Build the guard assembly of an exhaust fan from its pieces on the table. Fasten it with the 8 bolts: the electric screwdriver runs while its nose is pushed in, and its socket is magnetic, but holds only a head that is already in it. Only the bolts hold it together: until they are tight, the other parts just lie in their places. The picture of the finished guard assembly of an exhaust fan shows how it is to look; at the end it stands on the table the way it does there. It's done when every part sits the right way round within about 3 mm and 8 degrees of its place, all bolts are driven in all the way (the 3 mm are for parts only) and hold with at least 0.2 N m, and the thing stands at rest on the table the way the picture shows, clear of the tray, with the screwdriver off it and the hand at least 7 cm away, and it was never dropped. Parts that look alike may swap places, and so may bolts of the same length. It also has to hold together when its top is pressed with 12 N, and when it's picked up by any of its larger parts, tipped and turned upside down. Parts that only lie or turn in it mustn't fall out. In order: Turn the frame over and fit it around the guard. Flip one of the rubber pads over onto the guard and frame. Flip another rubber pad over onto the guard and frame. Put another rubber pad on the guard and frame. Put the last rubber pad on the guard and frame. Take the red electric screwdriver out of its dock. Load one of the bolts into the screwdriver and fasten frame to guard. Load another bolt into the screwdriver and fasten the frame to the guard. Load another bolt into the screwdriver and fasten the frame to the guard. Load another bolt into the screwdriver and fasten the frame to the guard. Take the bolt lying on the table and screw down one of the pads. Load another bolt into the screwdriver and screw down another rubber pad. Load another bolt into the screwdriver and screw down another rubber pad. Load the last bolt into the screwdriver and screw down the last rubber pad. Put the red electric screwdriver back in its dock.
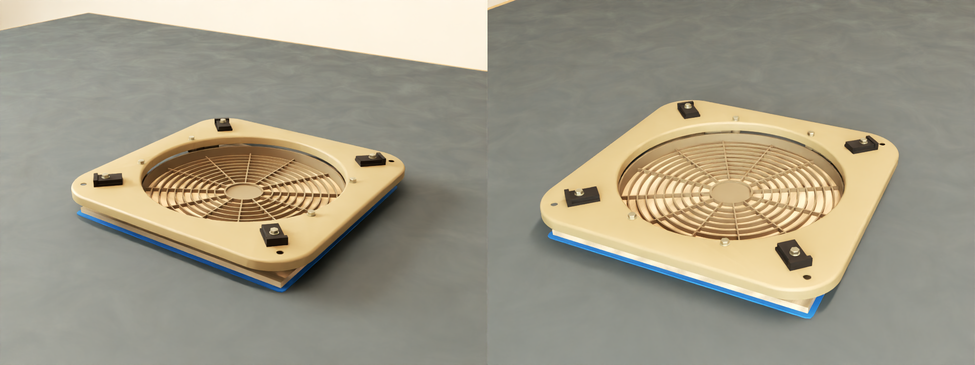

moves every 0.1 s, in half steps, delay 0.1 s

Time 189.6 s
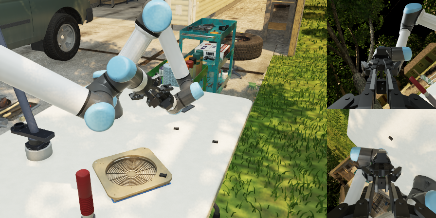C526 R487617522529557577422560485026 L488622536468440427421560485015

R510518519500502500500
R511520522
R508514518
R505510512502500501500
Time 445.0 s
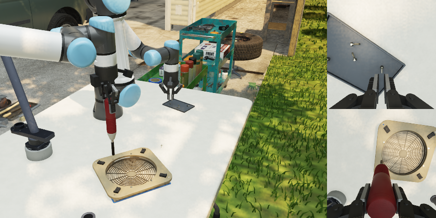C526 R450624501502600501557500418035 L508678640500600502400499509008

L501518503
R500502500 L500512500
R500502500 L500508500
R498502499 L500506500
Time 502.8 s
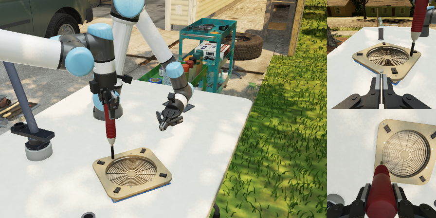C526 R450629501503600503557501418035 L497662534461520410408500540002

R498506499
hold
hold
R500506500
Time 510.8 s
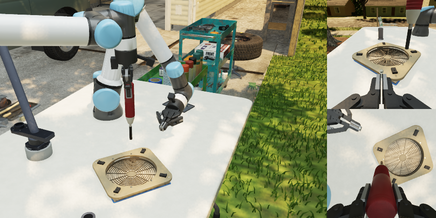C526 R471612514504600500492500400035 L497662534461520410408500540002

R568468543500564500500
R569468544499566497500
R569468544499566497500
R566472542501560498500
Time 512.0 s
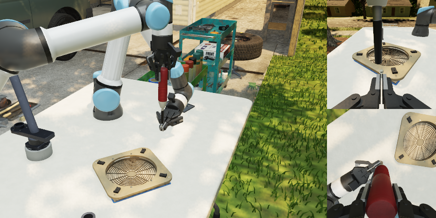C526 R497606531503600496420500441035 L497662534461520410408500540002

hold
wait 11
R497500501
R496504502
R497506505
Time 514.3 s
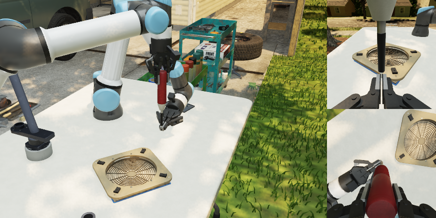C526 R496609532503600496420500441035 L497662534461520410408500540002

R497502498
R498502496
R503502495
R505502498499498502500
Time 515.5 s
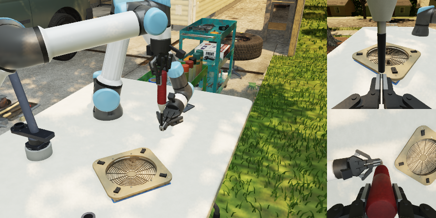C526 R496610532504600498457500410035 L497662534461520410408500540002

R503502499502450501500
R502500501500450500500
R499500502501452498500
R497500501501452498500
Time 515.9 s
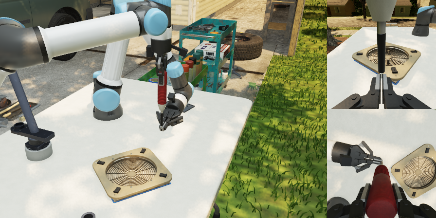C526 R496610532504600500494500400035 L497662534461520410408500540002

R498500499502450501500
R501500498502450501500
R501500498502452501500
R501500498500452500500
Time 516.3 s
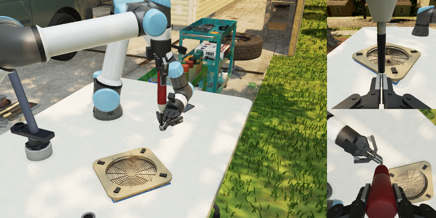C526 R496610532503600501532500405035 L497662534461520410408500540002

R501502498500450500500
R500500500500460500500
R500500500500480500500
hold
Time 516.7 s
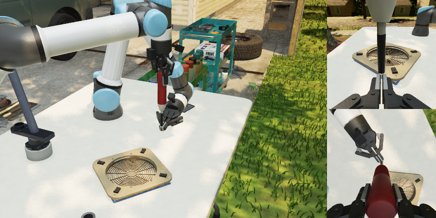C526 R496610531503600503557501418035 L497662534461520410408500540002

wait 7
R500498500
hold
R499498502
R497500501
R497500498
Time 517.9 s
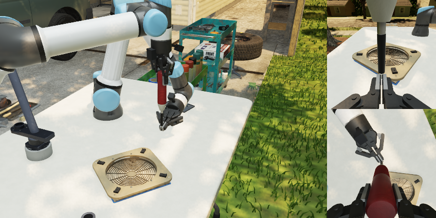C526 R496610532503600502557500418035 L497662534461520410408500540002

R498500496
R502500497
R504500498499502502500
R504500500497506501500
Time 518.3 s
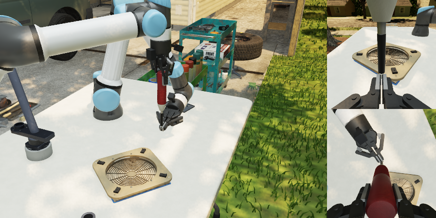C526 R496610531503600503556501417035 L497662534461520410408500540002

R502502504497514501500
R500502504498526499500
R496502502498538499500
R497500501500544500500
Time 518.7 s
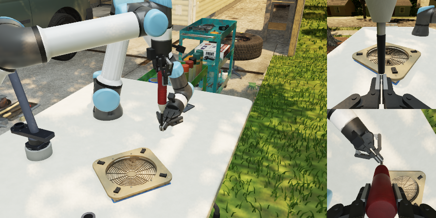C526 R496610532503600501540500408035 L497662534461520410408500540002

R498500499500548500500
R501500498500550500500
R501500498500550500500
R502500501500550500500
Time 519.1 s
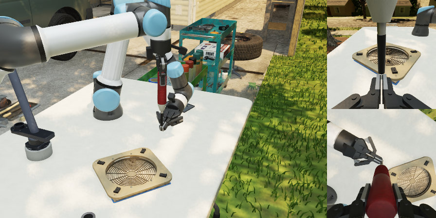C526 R496610532504600501503501400035 L497662534461520410408500540002

R501500503500548500500
R499500502500548500500
R497500501500550500500
R498500499500550500500
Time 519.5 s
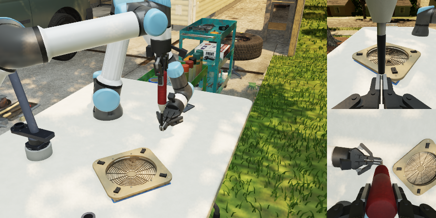C526 R496610532504600499465500406035 L497662534461520410408500540002

R500500500500548500500
R501500498500548500500
R502500501500550500500
R500500500500550500500
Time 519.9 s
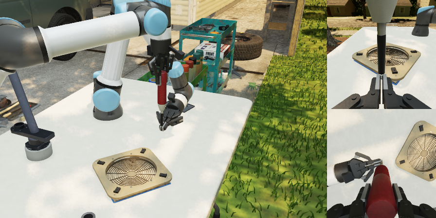C526 R496610532503600498433501426035 L497662534461520410408500540002

R500500500500540500500
R500500500500522500500
hold
hold
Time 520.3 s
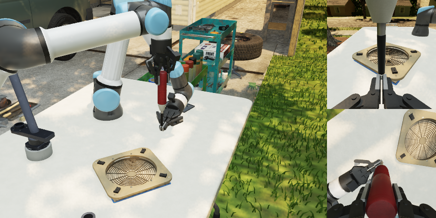C526 R496610532503600497420501441035 L497662534461520410408500540002

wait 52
R500500500500498500500
R500500500500494500500
R498500499500492500500
R498502499500492500500
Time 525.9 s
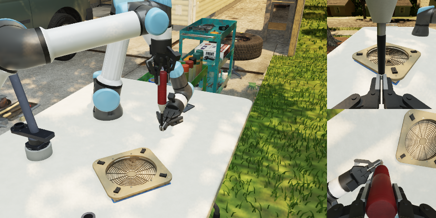C526 R496610532503600497421501438035 L497662534461520410408500540002

R500502500500490500500
R500502500499490502500
R500502500499492502500
R500502500500492500500
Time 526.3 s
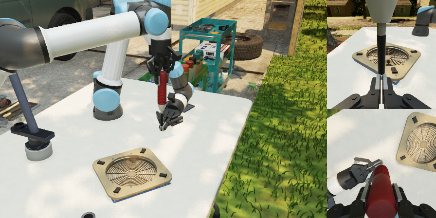C526 R496610532503600497426501433035 L497662534461520410408500540002

R498502499500490500500
R500500500500490500500
R500500500499494502500
hold
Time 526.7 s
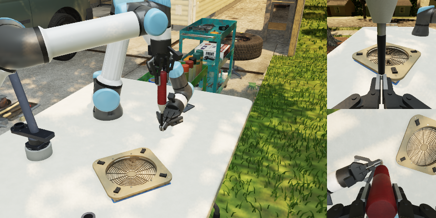C526 R496610532503600498431501428035 L497662534461520410408500540002

hold
hold
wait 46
R498500499500498500500
R498498499500486500500
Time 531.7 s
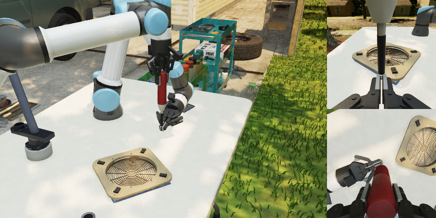C526 R496610532504600498431501427035 L497662534461520410408500540002

R500500500499470502500
R500500500499458502500
R500500500500454500500
R498500499500456500500
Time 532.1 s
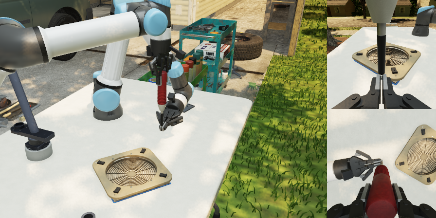C526 R496610532504600499455501411035 L497662534461520410408500540002

R500500500499456502500
R500500500499454502500
R498500499499456502500
R498500499500456500500
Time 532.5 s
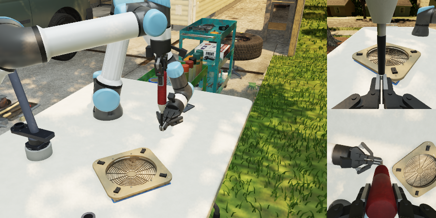C526 R496610532504600500488500401035 L497662534461520410408500540002

R498498499499456502500
R500498500499454502500
R501498498499454502500
R501498498499456502500
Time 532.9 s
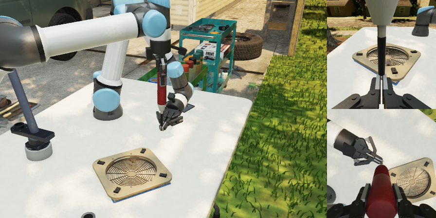C526 R496610532504600501523500403035 L497662534461520410408500540002

R499498497500456500500
R498498499500462500500
R500498500499470502500
R500500500499478502500
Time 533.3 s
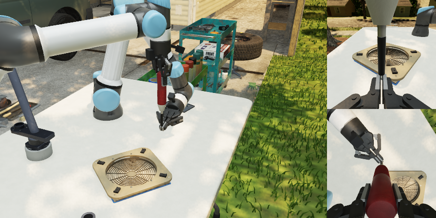C526 R496610532503600502550500413035 L497662534461520410408500540002

R498500499499484502500
R498500499499490502500
hold
R500500500
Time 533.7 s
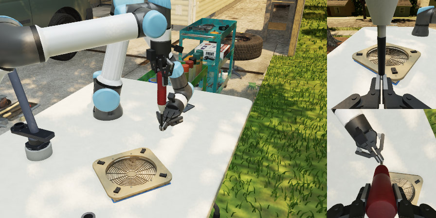C526 R496610531503600503557501418035 L497662534461520410408500540002

hold
hold
hold
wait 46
L500500500498500499514
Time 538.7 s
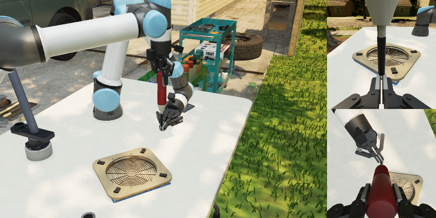C526 R496610532503600503557500418035 L497662534461520410408500540002

L500500500500500500506
hold
hold
hold
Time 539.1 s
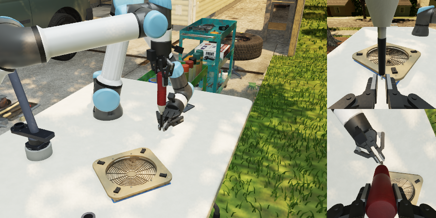C526 R496611532502600502557501418035 L497662534461520410408500540012

hold
L502500504
L506498515
R500492500 L511496529501500498500
R498484499 L519496548507502495500
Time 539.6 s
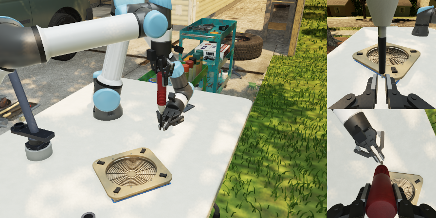C526 R496611532502600502557501418035 L498662536461520410408500540012

R494480490 L526500563518504489500
R486484472 L531506579530506480500
R478492449 L533510588540506474503
R469502429 L536508594544508474503
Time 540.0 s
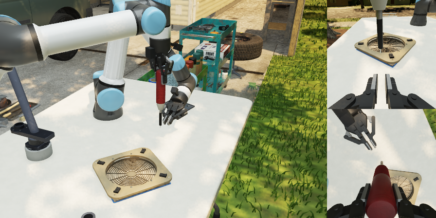C526 R494608527502600502557501418035 L504662552462539416410504542012

R461506418 L537504597545508473495
R457508414 L538504600546508471500
R457508414498500499500 L538506600546508471500
R458508416 L537508601545508473500
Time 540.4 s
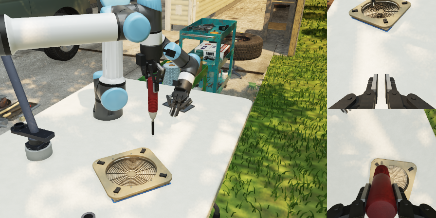C526 R485610509503600503557501418035 L512664573470570436413507549011

R457508418 L536508603547508474500
R458508416 L535506605548508472500
R459508417 L533504601546508471503
R460508416 L533504599546508471503
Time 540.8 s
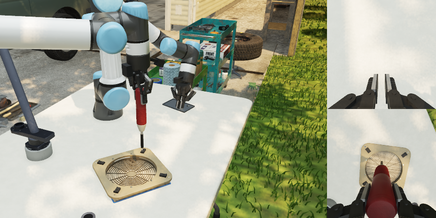C526 R476613490503600503557500418035 L520665596483592464417507556011

R458508412 L535504600548508472494
R458508412 L540506601548508472500
R459508415 L541506599546508471500
R460508420499500502500 L535506589543508473500
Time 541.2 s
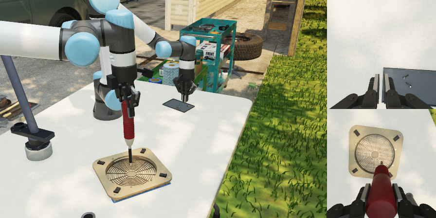C526 R466615471503600503557500418035 L528666618502600497422504562007

R466510430 L528508573535506478500
R478516453 L516520548524502486500
R487522474 L507530525515502490500
R495522488 L502530508
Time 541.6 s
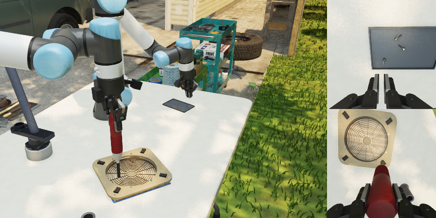C526 R460619458503600503557501418035 L533669632515597517424500565008

R500516496 L499524502
L500510500503500499500
R500500500 L500504500
hold
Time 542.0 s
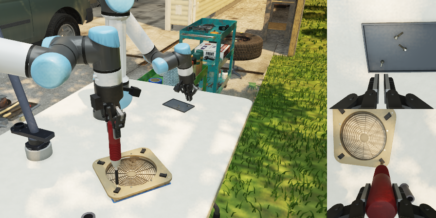C526 R460622457502600502557500418035 L533673632517597520425500566008

L500500500
hold
hold
hold
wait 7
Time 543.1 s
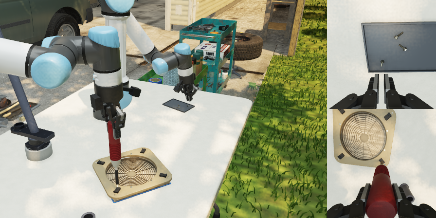C526 R460622457502600502557500418035 L533673633517597520425500566008

hold
hold
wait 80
R500500500 L500504500501504498500
R498504499 L500508500505510496500
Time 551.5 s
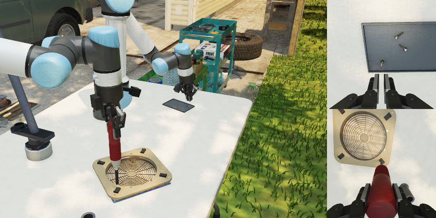C526 R460622457503600502557500418035 L533673633517597520425500566008

R497506498 L500516500507516492500
R498506496 L500520500509522489500
R498504496 L500522500509522489500
R498502499 L500518500507516492500
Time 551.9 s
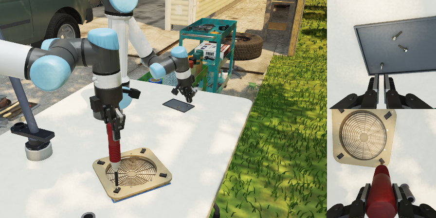C526 R459624456503600502557500418035 L533677632526594522434500576008

R500500500 L500516500505508496500
R500500500 L500514500
R500500500 L500510500
R501502498 L500506500
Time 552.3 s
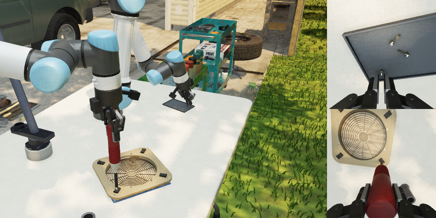C526 R459625456502600502557500418035 L533680632530593523439500579008

L500504500
hold
hold
L500504500500500500495
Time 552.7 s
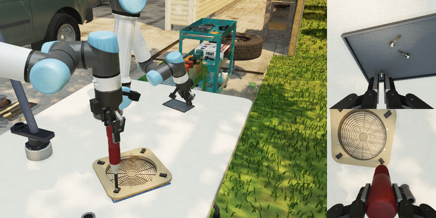C526 R459625456502600502557501418035 L533680632530593523439500579008

hold
hold
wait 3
L500502500
L500498500
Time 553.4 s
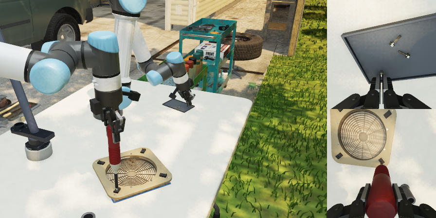C526 R459625456502600502557501418035 L533680632530593523439500579002

L500492500
L500484500
L500484500
hold
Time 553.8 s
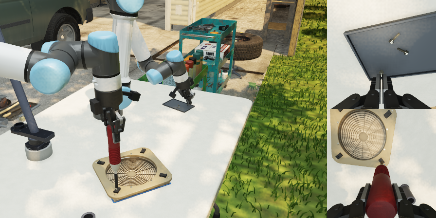C526 R459625456502600502557501418035 L533678632530593523439500579002

hold
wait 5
L500498500
R502500501 L500490500
R502504501 L500482496499500502500
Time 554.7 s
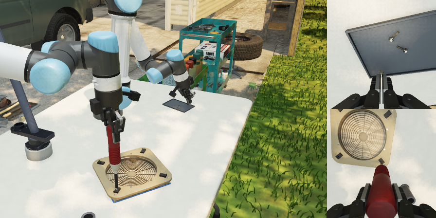C526 R459626456502600502557500418035 L533677632530593523439500579002

R500506500 L495478481493498505500
R499506502 L487478463487496511500
R500506500 L477482439479494518500
R500508500 L469488421471490523500
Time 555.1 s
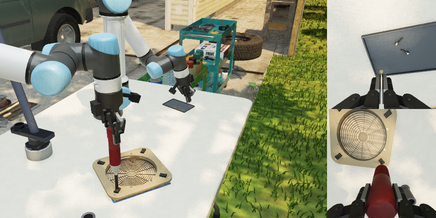C526 R459627456502600502557500418035 L530673624522596515436503577002

R498508499 L463488410467488525500
L462488405466488527500
L461488402465488526500
R500506500 L463488403465488526500
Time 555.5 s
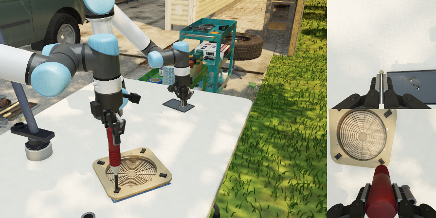C526 R459627456502600502557500418035 L522670604504600493428508569002

L466488402465490526500
L467488399464490528500
L469488400464488528500
R497506501 L469490400464488528500
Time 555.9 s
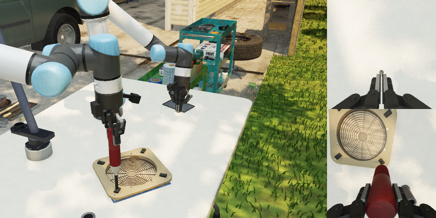C526 R459627456502600502557501418035 L514667582486594468421509561002

L467490403465488526500
R500506500 L465490404465488526500
L465490404465488526500
L467488403464488528500
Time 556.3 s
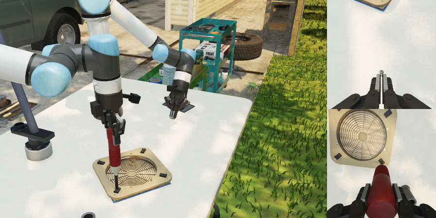C526 R459628456502600502557501418035 L507665560473579445414507551002

L468488406463488525500
L468490411466488524500
L472490420469488522500
L476490436474490517500
